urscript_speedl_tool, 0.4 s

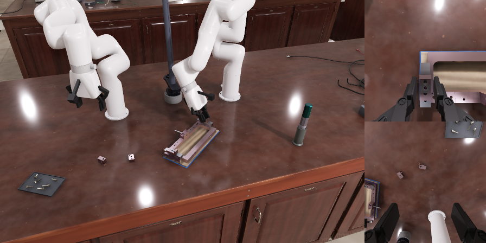R -354 568 912, 0 100 0, -97 0 24, 89. L 101 770 1134, 44 85 -28, -55 0 -84, 30. Camera 839, 0 58 82, 100 0 0

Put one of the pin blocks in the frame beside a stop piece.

speedl(in_tool([-0.003, -0.024, 0.029, 0.21, 0.11, 0.22]), a=5) # right
rq_move(120) # right
speedl(in_tool([0.041, -0.007, -0.054, 0.00, -0.02, 0.00]), a=5) # left
rq_move(168) # left
